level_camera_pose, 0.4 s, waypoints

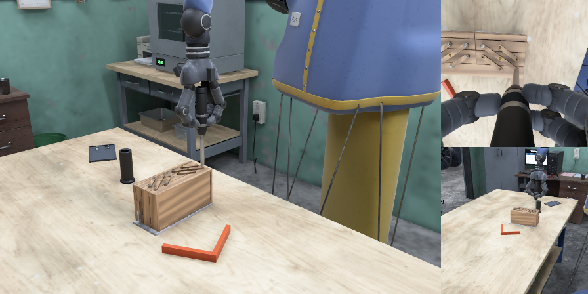R -48 357 1064, 4 99 -9, 66 4 75, 16, tips 0 -24 159, 15 16 158, -15 13 160. Base. Camera 593, 0 37 93, 100 0 0
R488589516504599491566504575016t500500500i500500500m500500500 B500500500

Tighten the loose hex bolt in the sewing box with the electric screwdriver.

R488590516504599491566504575000t500513493i500490496m500493496
